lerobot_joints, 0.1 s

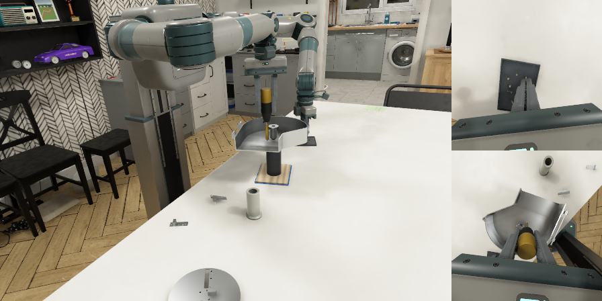R joints 90 25 -88 119 -89 91 -23, 484 -50 256, 0 1 -100, -89 -46 0, 36. L joints 87 47 -125 113 -109 57 114, 500 279 16, 0 0 -100, 66 -75 0, 1. Torso joints 749. Base. Camera 925 -927 563, -52 74 -42, 83 55 -8
{"right_j1.pos": 90.4, "right_j2.pos": 24.9, "right_j3.pos": -88.4, "right_j4.pos": 119.3, "right_j5.pos": -89.1, "right_j6.pos": 91.0, "right_j7.pos": -23.0, "right_grip.pos": 28, "left_j1.pos": 86.8, "left_j2.pos": 46.8, "left_j3.pos": -124.7, "left_j4.pos": 112.9, "left_j5.pos": -109.0, "left_j6.pos": 57.1, "left_j7.pos": 114.1, "left_grip.pos": 1, "t1.pos": 748.5, "forward.pos": 0.0, "left.pos": 0.0, "turn_left.pos": 0.0}

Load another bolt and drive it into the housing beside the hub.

{"right_j1.pos": 90.0, "right_j2.pos": 25.0, "right_j3.pos": -88.7, "right_j4.pos": 119.4, "right_j5.pos": -89.7, "right_j6.pos": 90.7, "right_j7.pos": -23.0, "right_grip.pos": 0, "left_j1.pos": 88.8, "left_j2.pos": 48.6, "left_j3.pos": -124.2, "left_j4.pos": 114.3, "left_j5.pos": -106.2, "left_j6.pos": 56.7, "left_j7.pos": 107.9, "left_grip.pos": 0, "t1.pos": 748.9, "forward.pos": 0.0, "left.pos": 0.0, "turn_left.pos": 0.0}
